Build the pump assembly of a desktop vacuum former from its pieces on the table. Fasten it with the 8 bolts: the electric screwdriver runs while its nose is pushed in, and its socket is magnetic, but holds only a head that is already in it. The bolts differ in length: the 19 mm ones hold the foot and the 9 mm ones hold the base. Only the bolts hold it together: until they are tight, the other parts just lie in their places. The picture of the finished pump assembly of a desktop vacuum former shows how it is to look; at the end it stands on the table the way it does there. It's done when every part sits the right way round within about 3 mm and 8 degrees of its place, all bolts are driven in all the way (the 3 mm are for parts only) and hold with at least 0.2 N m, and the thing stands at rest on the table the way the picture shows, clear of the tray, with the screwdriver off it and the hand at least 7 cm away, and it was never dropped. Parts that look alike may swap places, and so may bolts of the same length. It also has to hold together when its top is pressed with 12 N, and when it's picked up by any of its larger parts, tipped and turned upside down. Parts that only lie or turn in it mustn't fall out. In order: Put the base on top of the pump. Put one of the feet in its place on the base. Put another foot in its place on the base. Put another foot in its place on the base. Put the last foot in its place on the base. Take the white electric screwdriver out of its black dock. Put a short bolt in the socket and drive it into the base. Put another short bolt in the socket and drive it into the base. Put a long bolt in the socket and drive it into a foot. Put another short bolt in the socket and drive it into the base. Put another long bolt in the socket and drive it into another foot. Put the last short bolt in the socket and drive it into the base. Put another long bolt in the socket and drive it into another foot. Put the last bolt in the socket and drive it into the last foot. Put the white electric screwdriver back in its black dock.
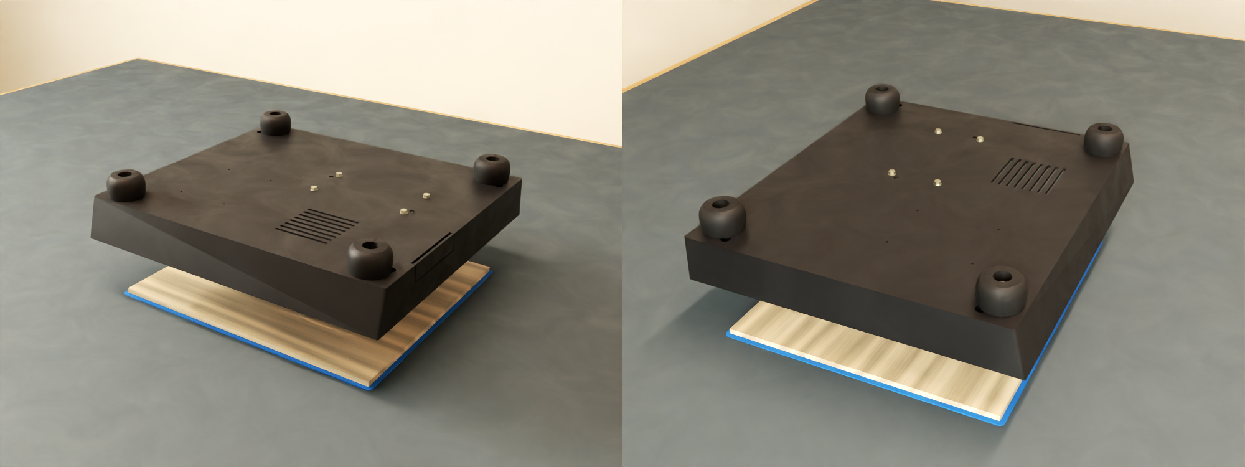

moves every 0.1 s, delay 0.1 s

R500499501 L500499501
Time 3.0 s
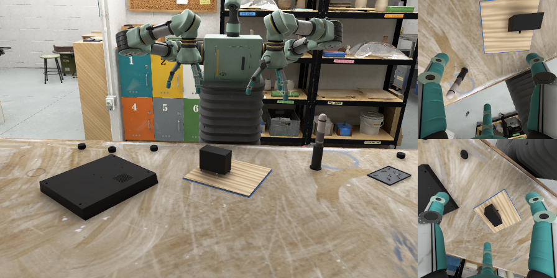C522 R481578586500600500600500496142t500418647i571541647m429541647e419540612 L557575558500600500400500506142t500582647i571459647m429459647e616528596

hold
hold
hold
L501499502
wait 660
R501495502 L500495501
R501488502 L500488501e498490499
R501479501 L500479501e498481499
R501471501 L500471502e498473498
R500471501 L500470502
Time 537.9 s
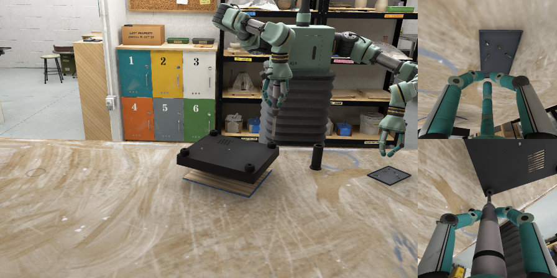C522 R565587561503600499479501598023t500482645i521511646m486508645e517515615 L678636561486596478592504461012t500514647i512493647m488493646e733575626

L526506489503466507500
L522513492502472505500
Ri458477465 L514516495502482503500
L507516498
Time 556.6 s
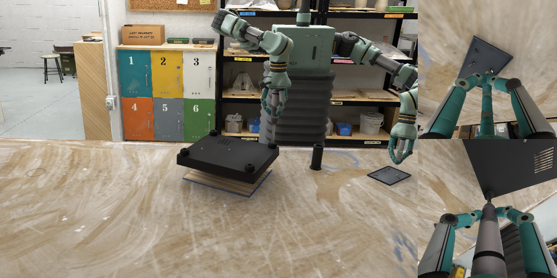C522 R565595561504600499479502598023t500482645i522511646m486508645e516520614 L687642556487596476599513501000t500503645i504498645m494496647e734579629

hold
R499504502
Rt501527483
Rt501527483
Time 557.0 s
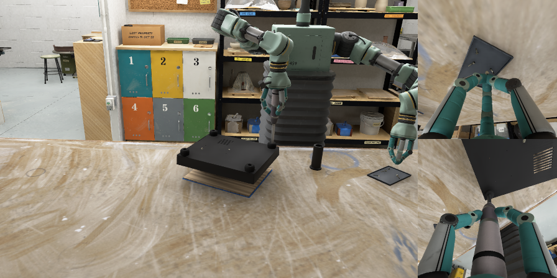C522 R565595561504600499479502598023t500482645i522511646m486508645e516520613 L687642556487596476599513501000t500503645i504498645m494496647e734579629

Rt501527483
Rt501527483
Rt501527483
Rt501527483
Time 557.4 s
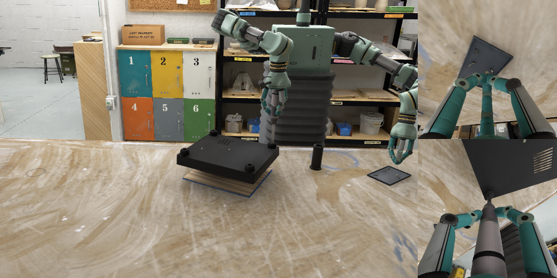C522 R565595561504600499479502598023t500482645i522511646m486508645e516520613 L687642556487596476599513501000t500503645i504498645m494496647e734579629

Rt501527483i457477464
Rt501527483
Rt501527483m535484472
Rt501527483
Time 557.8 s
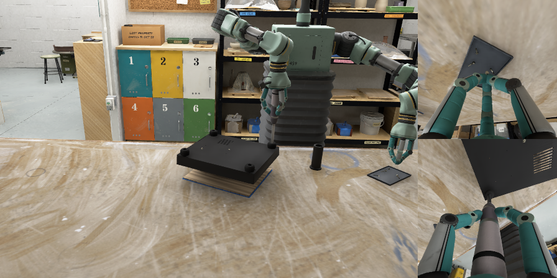C522 R564595561504600499479502598023t500482645i522511646m486508645e516520613 L687642556487596476599513501000t500503645i504498645m494496647e734579629

Rt501527483
Rt501527483
Rt501527483
Rt501527483
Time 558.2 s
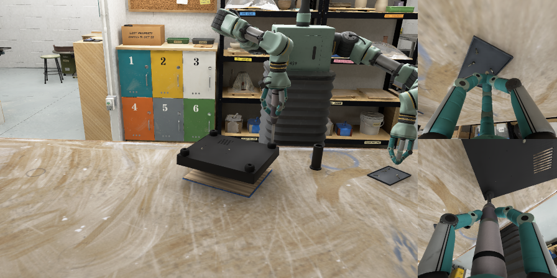C522 R564595561504600499479502598023t500482645i521511646m486508645e516520613 L687642556487596476599513501000t500503645i504498645m494496647e734579629

Rt501527483
Rt501527483
Rt501527483
Rt501527483
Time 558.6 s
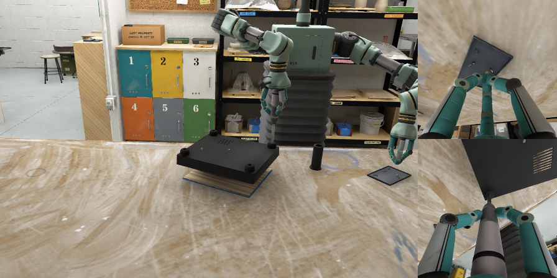C522 R564595561504600499479502598023t500482645i521511646m486508645e516520613 L687642556487596476599513501000t500503645i504498645m494496647e734579629

Rt501527483
Rt501527483
Rt501527483
Rt501527483
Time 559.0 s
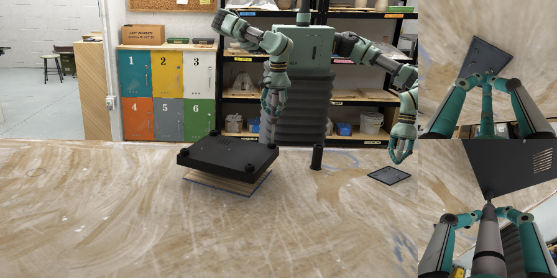C522 R564595561504600499479502598023t500482645i521511646m486508645e516520613 L687642556487596476599513501000t500503645i504498645m494496647e734579629

Rt501527483
Rt501527483
Rt501527483
Rt501527483
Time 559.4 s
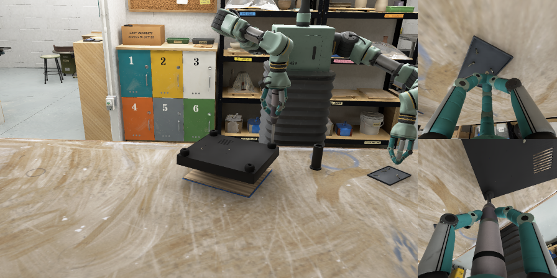C522 R564595561504600499479502598023t500482645i521511646m486508645e516520613 L687642556487596476599513501000t500503645i504498645m494496647e734579629

Rt501527483
Rt501527483
Rt501527483
R499502502t501527483
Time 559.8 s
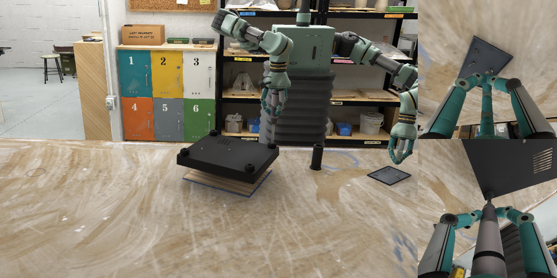C522 R564595561504600499479502598023t500482645i521511646m486508645e516520613 L687642556487596476599513501000t500503645i504498645m494496647e734579629

R499498502t501527483
R499495502t501527483
R500493502t501527483
R500494502t501527483
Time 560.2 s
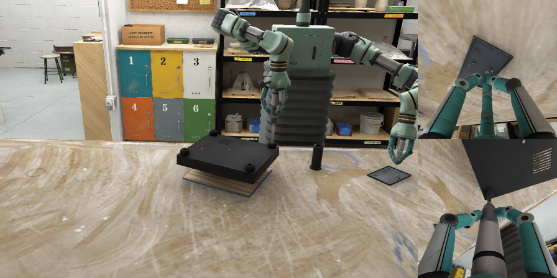C522 R564594561504600499479502598023t500482645i521511646m486508645e516519614 L687642556487596476599513501000t500503645i504498645m494496647e734579629

Rt501527483
Rt501527483m536485472
Rt501527483
Rt501527483
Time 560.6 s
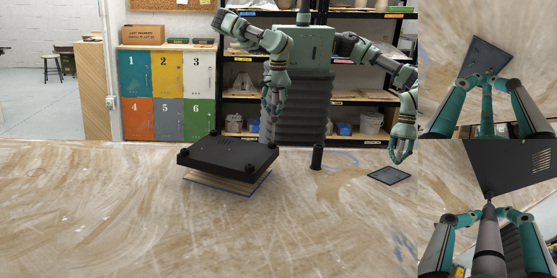C522 R565593561504600499479501598023t500482645i521511646m485507645e516519614 L687642556487596476599513501000t500503645i504498645m494496647e734579629

Rt501527483
Rt501527483
Rt501527483
Rt501527483
Rt501527483
Rt501527483
Rt501527483
Rt501527483
Rt501527483
Rt501527483
Rt501527483
Rt501527483i458476464
Rt501527483
Rt501527483m536486472
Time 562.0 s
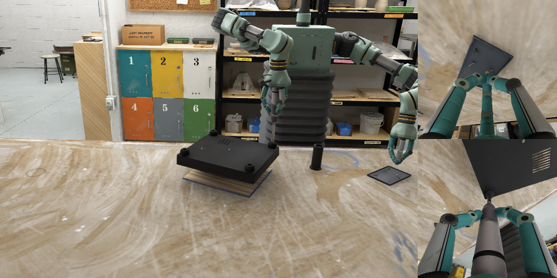C522 R565593561504600500479501598023t500482645i521511646m485507645e516519614 L687642556487596476599513501000t500503645i504498645m494496647e734579629

Rt501527483
Rt501527483
Rt501527483
Rt501527483
Rt501527483
Rt501527483
Rt501527483m536485473
Rt501527483
Rt501527483
Rt501527483
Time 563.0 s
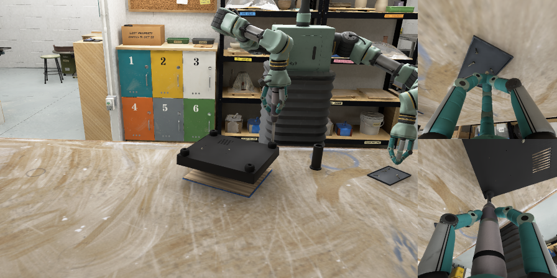C522 R565593561504600500479501598023t500482645i521511646m486508645e516519614 L687642556487596476599513501000t500503645i504498645m494496647e734579629

Rt501527483
Rt501527483
R498497502t501527483
Rt501527483
R497497501t501527483
Rt501527483
R499498501t501527483
R500499502t501527483
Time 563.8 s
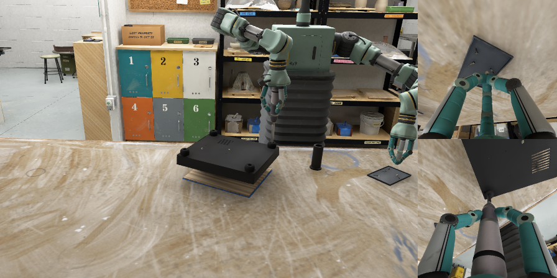C522 R564593561504600499479501598023t500482645i521511646m486508645e515518614 L687642556487596476599513501000t500503645i504498645m494496647e734579629

Rt501527483
R501500502t501527483
R500501501t501527483
R500502501t501527483
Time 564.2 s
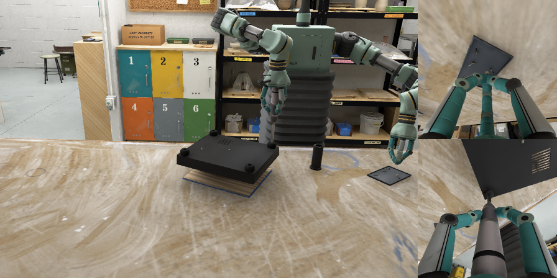C522 R564593561504600500479501598023t500482645i521511646m486508645e515519614 L687642556487596476599513501000t500503645i504498645m494496647e734579629

R500503501t501527483
R500503502t501527483
R500504502t501527483
R499506502t501527483
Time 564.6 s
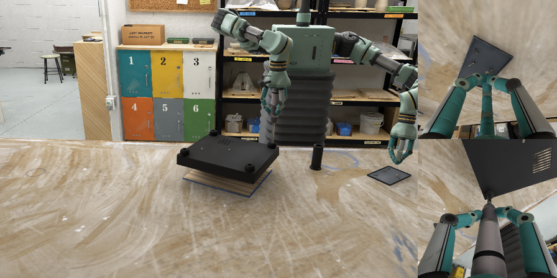C522 R564594561504600499479501598023t500482645i521511646m486508645e516519614 L687642556487596476599513501000t500503645i504498645m494496647e734579629

R499506501
hold
hold
Rt501527484
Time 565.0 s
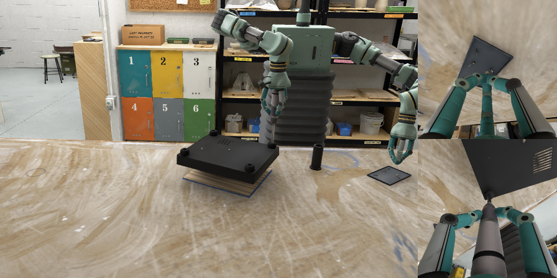C522 R564595561504600499479502598023t500482645i521511646m486508645e516520614 L687642556487596476599513501000t500503645i504498645m494496647e734579629

R499504502t501527484
hold
hold
hold
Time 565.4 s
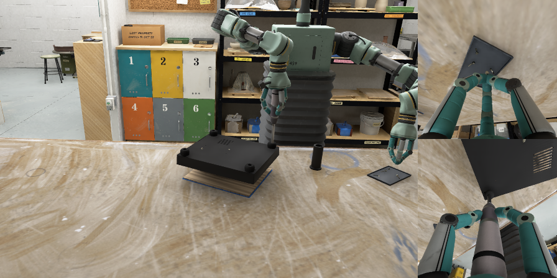C522 R564595561504600499479501598023t500482645i521511646m486508645e516520613 L687642556487596476599513501000t500503645i504498645m494496647e734579629

hold
hold
hold
hold
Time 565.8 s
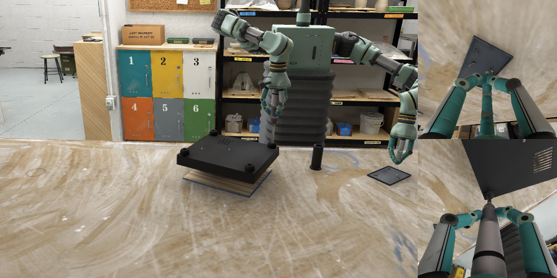C522 R564595561504600499479501598023t500482645i521511646m486508645e516520613 L687642556487596476599513501000t500503645i504498645m494496647e734579629

hold
hold
hold
hold
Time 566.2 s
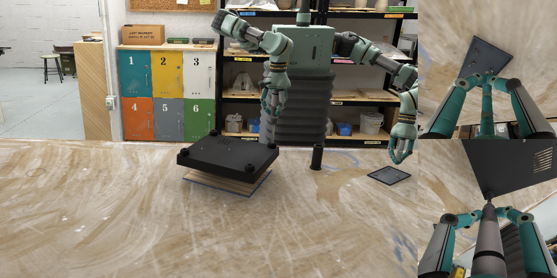C522 R564595561504600499479501598023t500482645i521511646m486508645e516520613 L687642556487596476599513501000t500503645i504498645m494496647e734579629

hold
hold
hold
Rt501527484
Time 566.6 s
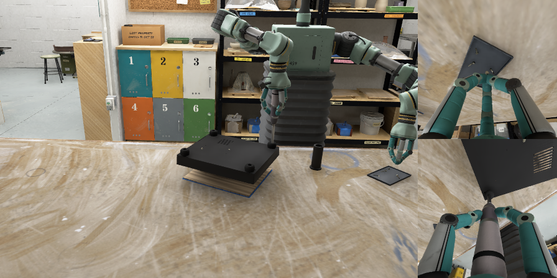C522 R564595561504600499479501598023t500482645i521511646m486508645e516520613 L687642556487596476599513501000t500503645i504498645m494496647e734579629

Rt501527484
Rt501527484
Rt501527484
Rt501527484
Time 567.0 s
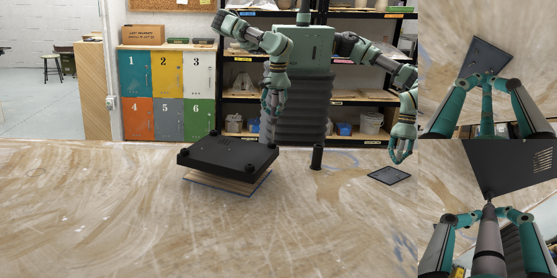C522 R564595561504600499479501598023t500482645i521511646m486508645e516520613 L687642556487596476599513501000t500503645i504498645m494496647e734579629

Rt501527484
Rt501527484
Rt501527484
Rt501527484
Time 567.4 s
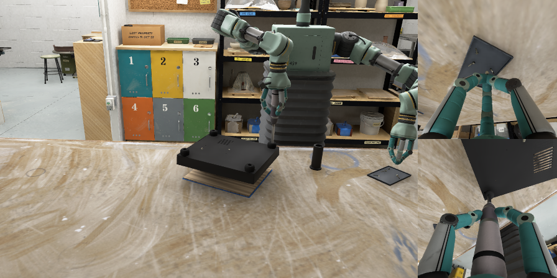C522 R564595561504600499479501598023t500482645i521511646m486508645e516520613 L687642556487596476599513501000t500503645i504498645m494496647e734579629

Rt501527484
Rt501527484
Rt501527484
Rt501527484
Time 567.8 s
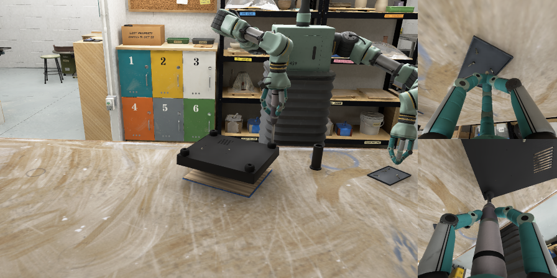C522 R564595561504600499479501598023t500482645i521511646m486508645e516520613 L687642556487596476599513501000t500503645i504498645m494496647e734579629

Rt501527484
Rt501527484
Rt501527484
Rt501527484
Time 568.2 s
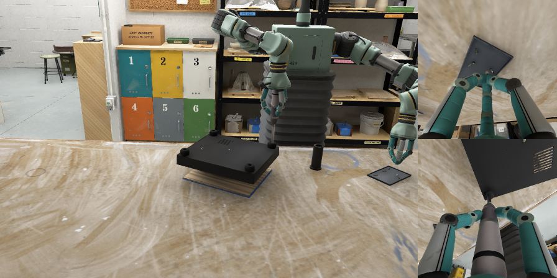C522 R564595561504600499479501598023t500482645i521511646m486508645e516520613 L687642556487596476599513501000t500503645i504498645m494496647e734579629

R499503501t501527484
R499508501t501527484
R499513501t501527484
R499516501t501527484
R498518502t501527484
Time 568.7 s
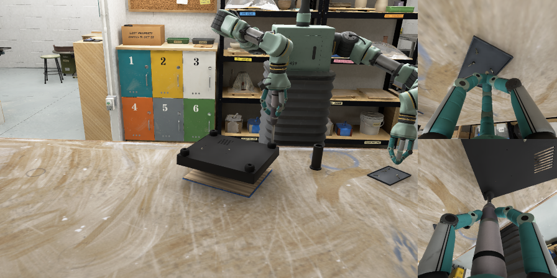C522 R565596561504600499479502598023t500482645i521511646m486508645e516520613 L687642557487596476599513501000t500503645i504498645m494496647e734579629

R498521502500500500500t500528482i459477468m535480469
R497523501
R497524501
R497525501i459477468
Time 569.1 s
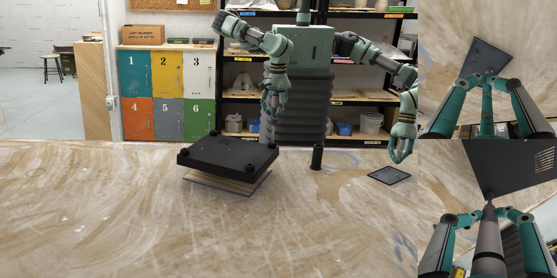C522 R565596561503600498479503598022t500483644i521512646m486507645e516521613 L687642557487596476599513501000t500503645i504498645m494496647e733579629

hold
hold
hold
hold
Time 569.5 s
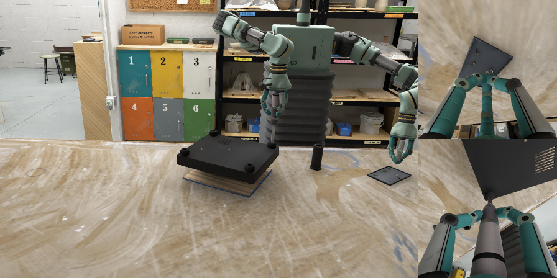C522 R565596561503600498479502598022t500483644i521512646m486507645e517521613 L687642557487596476599513501000t500503645i504498645m494496647e733579629

hold
hold
hold
R497524502
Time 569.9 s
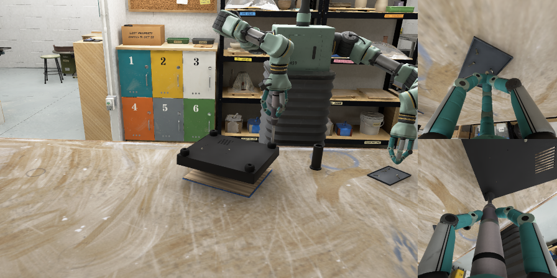C522 R565597561503600498479502598022t500483644i521512646m486507645e517521612 L687642557487596476599513501000t500503645i504498645m494496647e733579629

hold
hold
R496524502
hold
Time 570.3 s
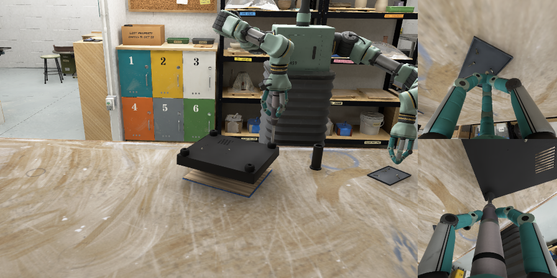C522 R565597561503600498479502598022t500483644i521512646m486507645e517521612 L687642557487596476599513501000t500503645i504498645m494496647e733579629

R496524502
hold
hold
hold
